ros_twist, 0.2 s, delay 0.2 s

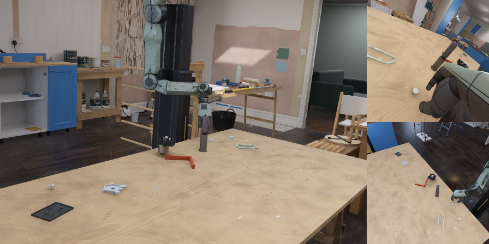R 40 420 59, -4 7 -100, 83 56 0, 20, tips 19 28 149, 20 84 150, 8 52 89, -13 49 80. Base. Camera 1901 1714 615, -76 -61 -22, -63 77 7

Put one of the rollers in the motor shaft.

twist: {linear: {x: 0.006, y: 0.020, z: -0.005}, angular: {x: -0.02, y: -0.05, z: 0.68}}
gripper: {position: 0.020}
thumb: {thumb_x: 0.000, thumb_y: 0.000, thumb_z: 0.000}
index: {index_x: 0.000, index_y: 0.000, index_z: 0.000}
middle: {middle_x: 0.000, middle_y: 0.000, middle_z: 0.000}
ring: {ring_x: 0.000, ring_y: 0.000, ring_z: 0.000}
cmd_vel: {linear: {x: 0.000, y: 0.000}, angular: {z: 0.00}}
